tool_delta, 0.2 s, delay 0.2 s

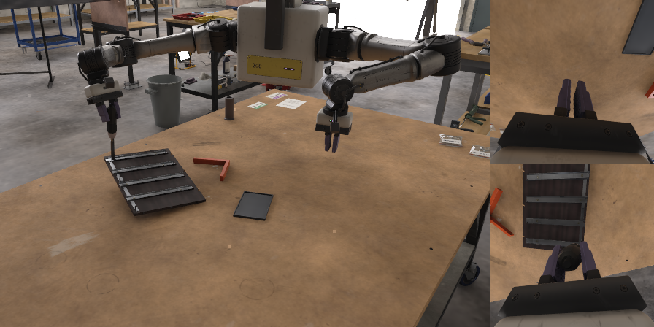R -407 473 1316, 26 93 -25, -72 2 -69, 27. L 263 516 1215, 0 100 0, -94 0 35, 10. Base. Camera 705, 1 43 90, 100 -2 0

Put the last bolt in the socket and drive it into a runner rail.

R491525515504507493473 L500500500500500500501 B500500500
